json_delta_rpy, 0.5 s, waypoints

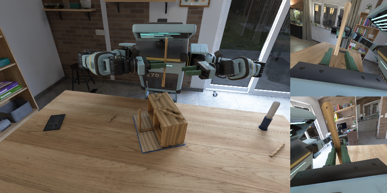R 462 51 1200, -34 94 -1, 94 34 0, 17. L 424 161 1159, 33 -94 -1, -94 -33 0, 39. Base. Camera 1154 114 1468, -82 -18 -54, -21 98 0

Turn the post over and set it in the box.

{"right": {"position": {"x": 0.3, "y": -0.2, "z": -0.1}, "grip": 0.11}, "left": {"position": {"x": 31.1, "y": -84.8, "z": 8.4}, "rotation": {"roll": -0.2, "pitch": -0.3, "yaw": -0.1}, "grip": 0.31}, "base": {"forward": 0.0, "left": 0.1, "turn_left": 0.0}}
